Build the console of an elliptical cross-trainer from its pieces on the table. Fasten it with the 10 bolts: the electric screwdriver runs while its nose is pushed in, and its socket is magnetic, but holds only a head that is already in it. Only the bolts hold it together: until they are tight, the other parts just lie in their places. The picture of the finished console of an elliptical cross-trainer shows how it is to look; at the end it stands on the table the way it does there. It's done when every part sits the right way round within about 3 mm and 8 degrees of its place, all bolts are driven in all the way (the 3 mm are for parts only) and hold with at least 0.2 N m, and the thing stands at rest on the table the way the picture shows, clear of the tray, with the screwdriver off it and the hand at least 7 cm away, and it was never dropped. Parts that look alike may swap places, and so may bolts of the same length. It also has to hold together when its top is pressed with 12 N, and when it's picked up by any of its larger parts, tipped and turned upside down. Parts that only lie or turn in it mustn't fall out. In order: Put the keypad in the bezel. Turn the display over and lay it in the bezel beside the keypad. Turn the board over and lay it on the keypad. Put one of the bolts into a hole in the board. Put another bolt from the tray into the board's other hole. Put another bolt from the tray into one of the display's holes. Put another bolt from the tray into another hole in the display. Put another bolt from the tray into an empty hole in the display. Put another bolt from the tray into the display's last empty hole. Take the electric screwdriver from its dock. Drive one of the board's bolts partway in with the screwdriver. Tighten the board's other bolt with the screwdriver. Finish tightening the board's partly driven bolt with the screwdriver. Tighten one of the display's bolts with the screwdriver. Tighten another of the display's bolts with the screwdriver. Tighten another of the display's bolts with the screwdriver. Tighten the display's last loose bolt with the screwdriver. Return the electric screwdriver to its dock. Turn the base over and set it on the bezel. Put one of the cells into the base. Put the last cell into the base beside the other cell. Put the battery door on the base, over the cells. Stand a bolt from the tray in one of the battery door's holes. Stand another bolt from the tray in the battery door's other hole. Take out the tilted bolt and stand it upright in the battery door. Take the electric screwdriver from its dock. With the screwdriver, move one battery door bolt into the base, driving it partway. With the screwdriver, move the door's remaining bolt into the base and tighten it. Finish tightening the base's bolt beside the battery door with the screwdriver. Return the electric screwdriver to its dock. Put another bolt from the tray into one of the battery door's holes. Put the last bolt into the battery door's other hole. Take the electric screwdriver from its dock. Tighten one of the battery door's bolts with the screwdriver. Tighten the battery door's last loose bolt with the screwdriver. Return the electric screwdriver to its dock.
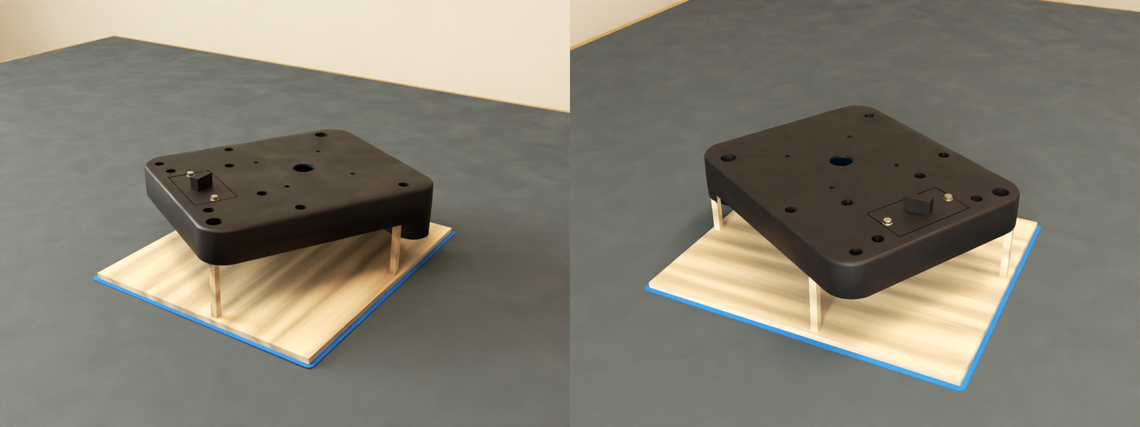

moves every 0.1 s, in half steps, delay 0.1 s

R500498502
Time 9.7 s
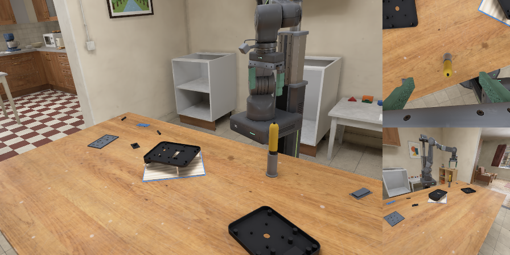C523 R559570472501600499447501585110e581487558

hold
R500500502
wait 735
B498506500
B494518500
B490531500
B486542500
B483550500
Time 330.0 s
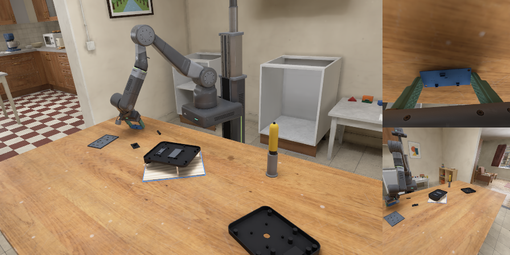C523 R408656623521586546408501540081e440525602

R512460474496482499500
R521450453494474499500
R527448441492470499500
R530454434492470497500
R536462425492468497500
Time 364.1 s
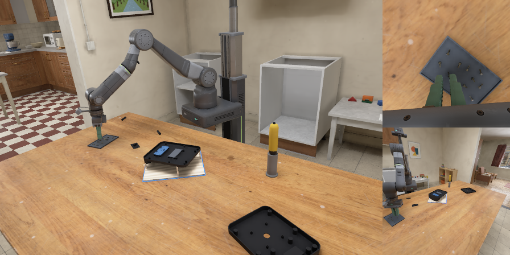C523 R366650576492600497473501596011e438530598

hold
hold
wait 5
R500500500
hold
hold
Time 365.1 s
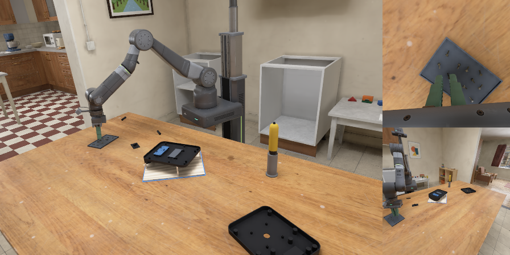C523 R366650576491600496473501596011e438530598

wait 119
R506502503500494500500
R509510507500484500500
R512518512500478500500
R514522512502474500500
R513522508502476500500
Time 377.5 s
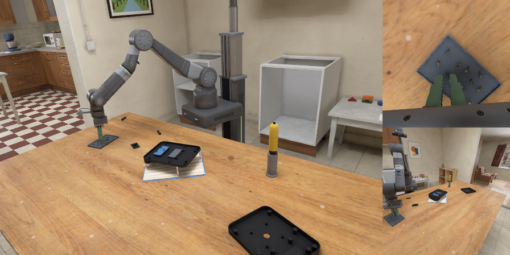C523 R367652578492600495464501593011e437530598

R511520506500482500500
R507516505500490500500
R503514505
R502512502
hold
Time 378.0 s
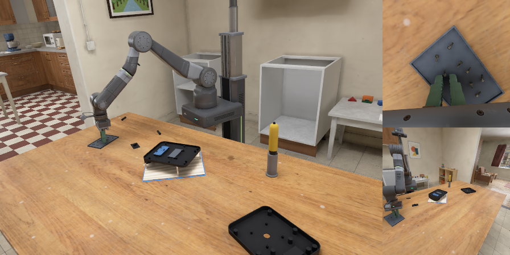C523 R369658580493600495451501587011e436532598

hold
hold
hold
hold
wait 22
R500498498
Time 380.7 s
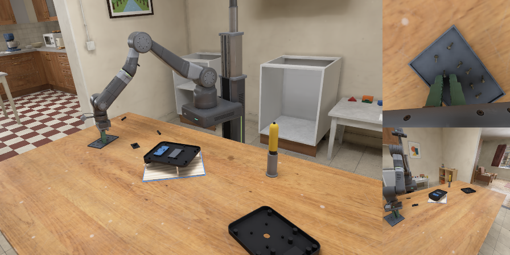C523 R369658580493600495451501587011e435533598

hold
hold
R502500500
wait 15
R504498499
hold
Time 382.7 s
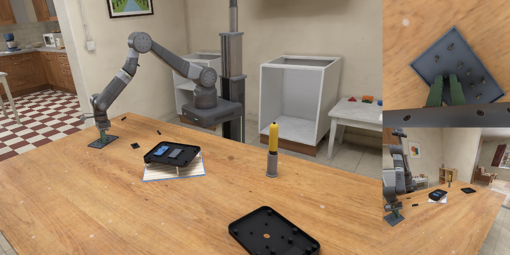C523 R369658579492600495451501587011e435533598

R504500501
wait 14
R502502500500500500497
hold
hold
hold
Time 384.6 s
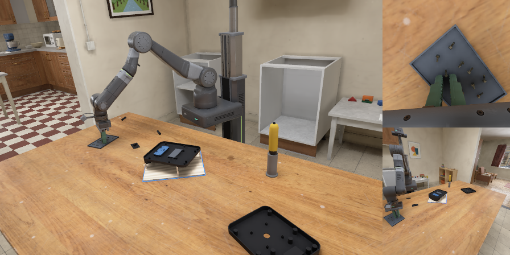C523 R369658579492600495451501587011e436533598

R502502500500500500497
hold
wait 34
R500500500
R500494500
R502488500
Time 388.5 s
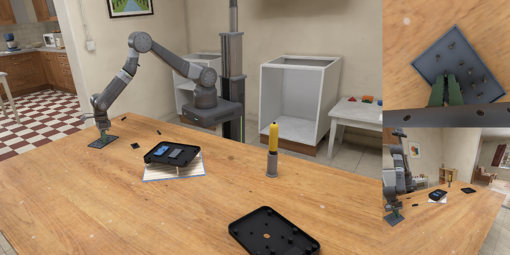C523 R370658579493600495451501587006e436533598

R502478500
R500474500498502498500
R511470494496510489500
R523464481495518483500
R539454470493522481500
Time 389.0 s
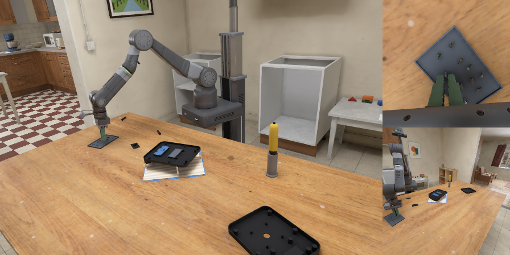C523 R370653578496600494454504589006e437530599

R552450462493522479500
R558454454494522475500
R556460450494522471500
R563468445494522471500
R572472438494522471500
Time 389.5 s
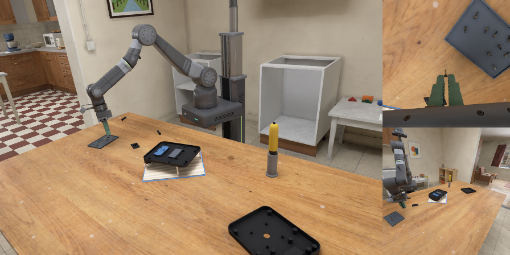C523 R384641567516598487476517596006e442525598

R576476437495522469500
R577482435495520467500
R578486437497518467500
R582488440497518467500
R582488440497516465500
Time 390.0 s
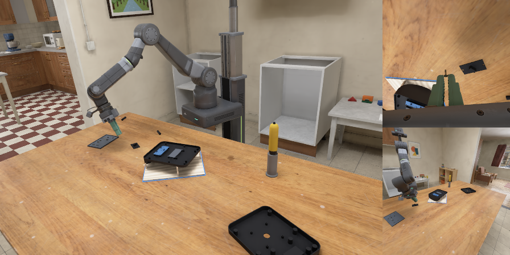C523 R404635549540589478502524597006e447524592

R580486439500514464500
R578488439500514464500
R578490439500512464500
R576490437500510464500
R576490437501508466500
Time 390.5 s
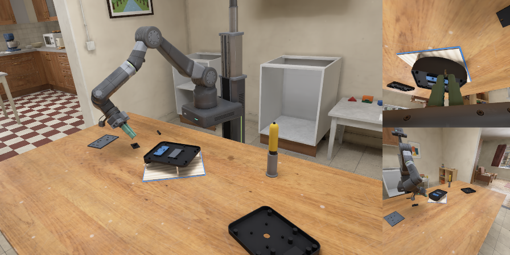C523 R426632532564571470522520595006e449528585

R577490435501504466500
R577490433501504466500
R572502438503502466500
R565512447503500464500
R551520457503500468500
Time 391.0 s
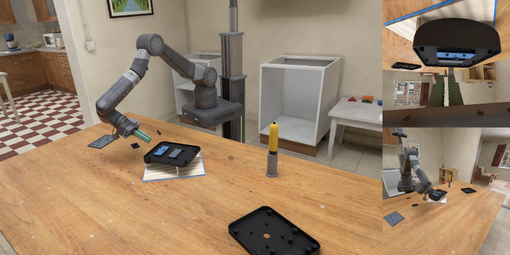C523 R447630514582548469531508595006e451536575

R542524466502500476500
R527522482500500486500
R513520494
R504512501
hold
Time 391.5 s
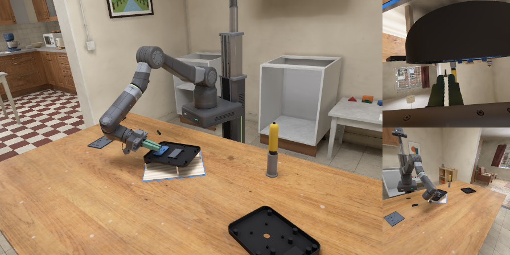C523 R456636506590532470531501595006e451548567

hold
R500498502
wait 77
R502502502
R502508502
R502510502
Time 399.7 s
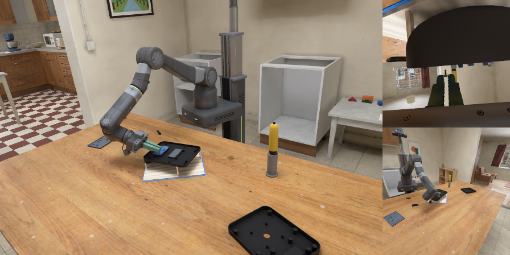C523 R457637506590532470531501595006e450549567

R500510502
R500506502
hold
hold
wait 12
R500502502
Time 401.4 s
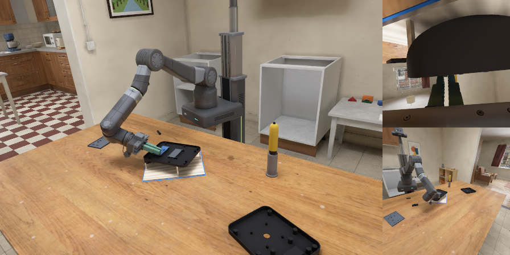C523 R457639506590532470531501595006e450550566

R502506502
R501506504
hold
hold
hold
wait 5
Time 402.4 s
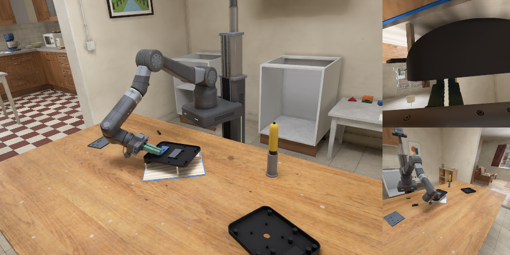C523 R456640506590532470531501595006e450551566

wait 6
R502502502
R502500502
R502498500
R502500500
R500502502
R500504502
hold
hold
hold
hold
hold
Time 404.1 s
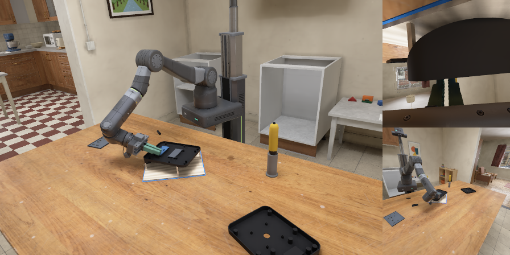C523 R456640506590532470531501595006e450551566

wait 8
R502502502
R503498505
hold
R504500503
R502502502
hold
hold
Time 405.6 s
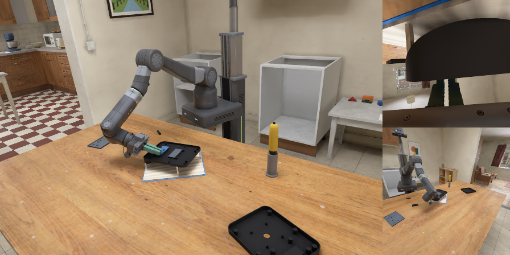C523 R457640506590532470531501595006e450551566

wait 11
R504500501500500500511
hold
hold
hold
hold
R500498502
hold
hold
hold
R502496502
hold
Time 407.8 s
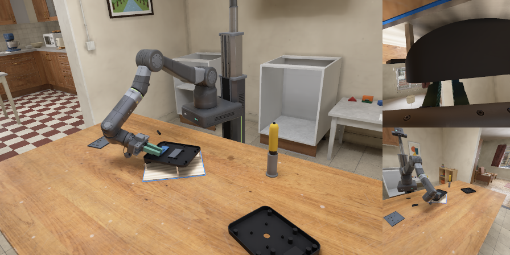C523 R457640506590532470531501595017e450551566

hold
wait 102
R500494502
R500486502
R500478502502500502494
R500476502501500504500
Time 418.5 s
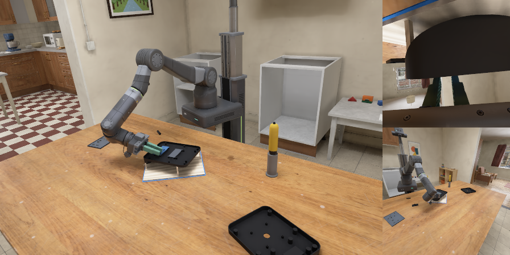C523 R457639506590532470531501595017e450550566

R486472512503502509500
R463464529508504515504
R442460546511504522500
R429466552512504528500
R423480553512504530500
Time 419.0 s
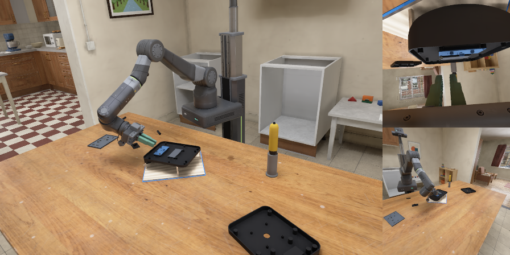C523 R449631512585544470534499594011e451539572

R425490553510504528500
R423500555510504526500
R419508556510502526500
R417512556510502528500
R419512556512502528500
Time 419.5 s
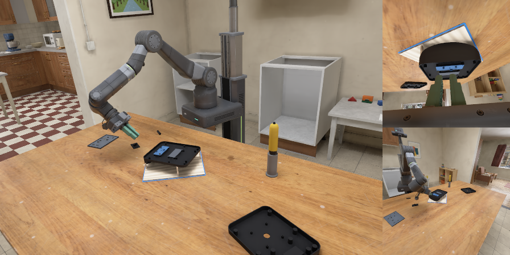C523 R427629526569567473538499593011e448531582

R421512555512502528500
R421512555512502528500
R420512557510502528500
R420512557510500528500
R420512559512500528500
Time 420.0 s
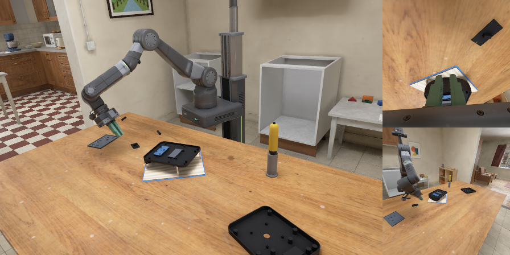C523 R404633541548585479540500592011e445530588

R420512561512500530500
R420510561510498528500
R422508561510498528500
R422512559510498526500
R422516557510498526500
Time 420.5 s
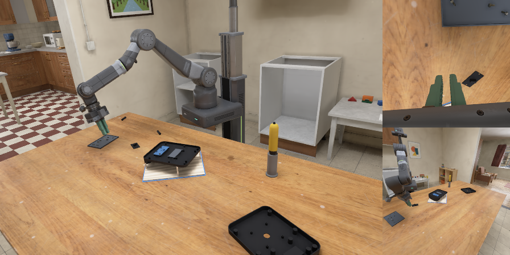C523 R382636558524596488540501592011e440530594

R421526553510498526500
R426534549512496528500
R437540543512496528500
R452544533509496522500
R466538523508496515500
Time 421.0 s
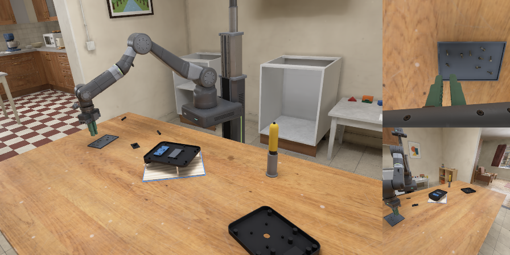C523 R361643572500600499537501593011e435535597

R480524513504498511500
R491510507501500506500
hold
hold
hold
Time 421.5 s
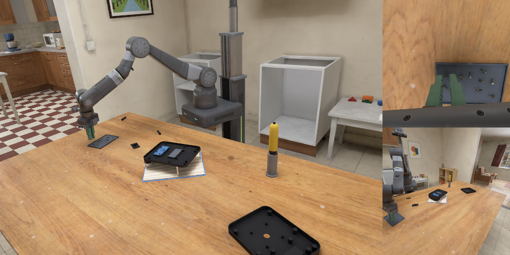C523 R355649576492600502535501594011e432538597

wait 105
R502500500
R507512497502492500500
R513526492502484500500
R513530492500484502500
R509528495500488502500
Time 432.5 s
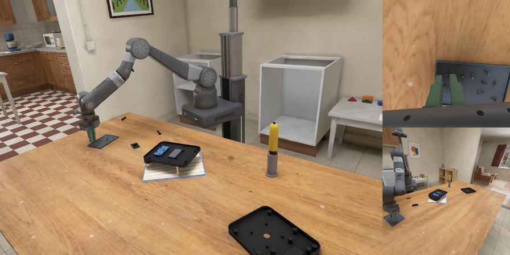C523 R357653574491600502528500596011e432539595

R507524497500494500500
R504518499
R502508500
hold
hold
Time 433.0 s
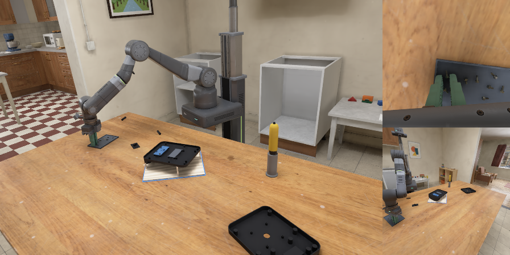C523 R358658574491600502524500597011e432542594

hold
hold
hold
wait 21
R502498502
R504496503
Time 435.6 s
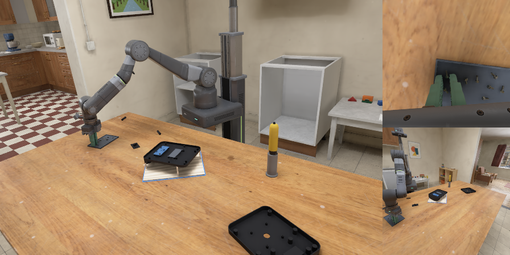C523 R358658574491600502524500597011e431542594

hold
R502500502
R502502502
hold
hold
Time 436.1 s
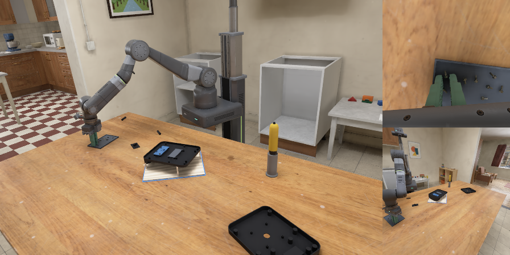C523 R358658574491600502524501597011e432542594

hold
hold
hold
hold
hold
hold
hold
hold
hold
hold
hold
hold
R504496501
hold
R502500502
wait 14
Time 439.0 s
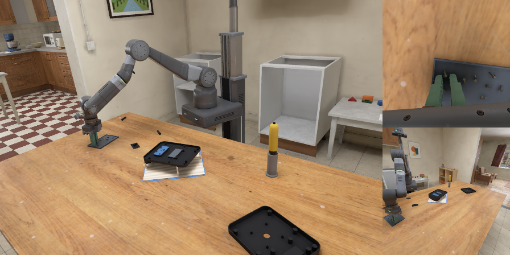C523 R358658574491600502524501597011e432542594

R502500500500498500497
hold
hold
hold
R502500502500500500497
hold
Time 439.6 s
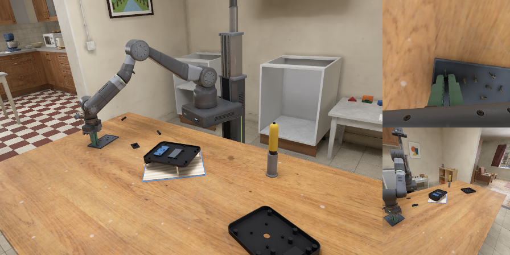C523 R358658574491600502524501597007e432542594

hold
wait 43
R502496500
R504488501
R502478500500502500500
R502474500498502498500
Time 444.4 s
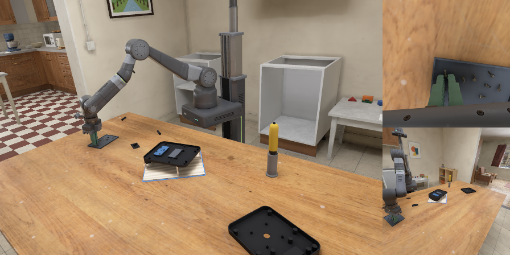C523 R359657575492600502524500597006e432541595

R513468496495504491500
R530456488491506482500
R550448477488508476500
R568446468488510472500
R579452462486510470500
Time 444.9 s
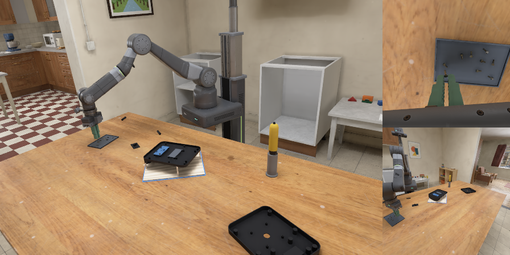C523 R367646571506600494530504595006e435535597

R587460459484510469500
R591468459484510469500
R595476460486510470500
R598482456486508470500
R599484450484508469500
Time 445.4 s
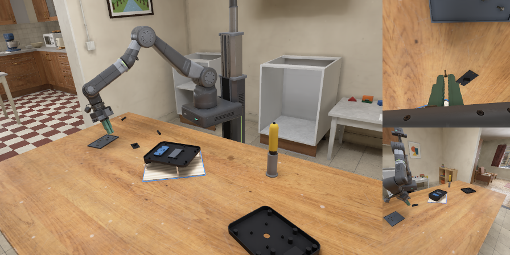C523 R391637560532593480540506591006e441527597

R597486448485510467500
R597486450485510467500
R594486452483510467500
R592486455483510467500
R592484455484510469500
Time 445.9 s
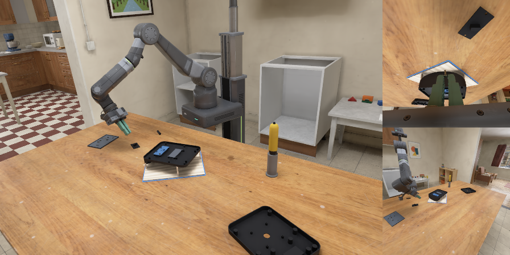C523 R417633546555575463550506586006e445524595

R594482456484510471500
R596484456484510471500
R596486452484510473500
R590496453484510473500
R583508458484512471500
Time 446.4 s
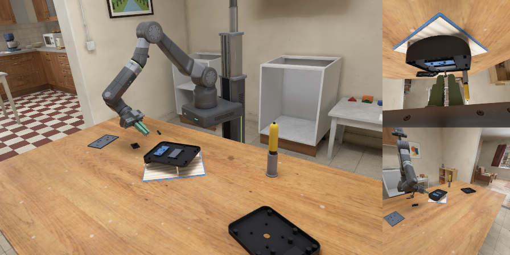C523 R442629533568552448559504581006e450522591

R570520464484510473500
R559528471487508478500
R539530482492506487500
R519526495
R506516501498500498500
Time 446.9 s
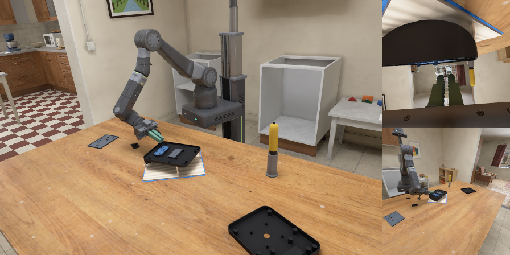C523 R457636525571533438565500576006e448530584

hold
hold
hold
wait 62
R502500502
R502502502505500497500
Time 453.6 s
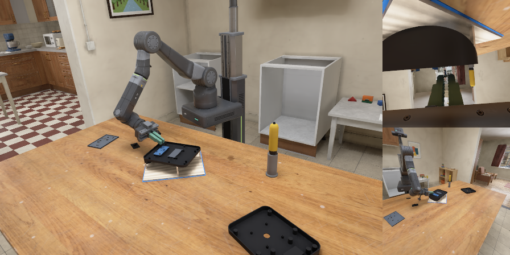C523 R458637525572532438565500576006e447532583

R501502504509502495500
R501502504507500497500
R502502502505500497500
R502500500502500498500
hold
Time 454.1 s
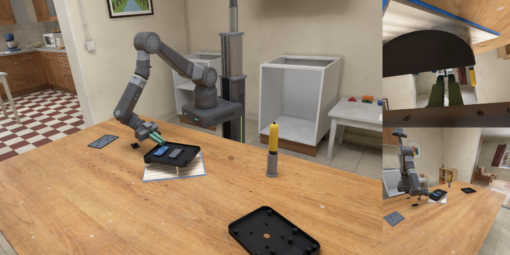C523 R458638526573533440565494575006e447533582

hold
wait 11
R502502502
R502506502
R500504502
hold
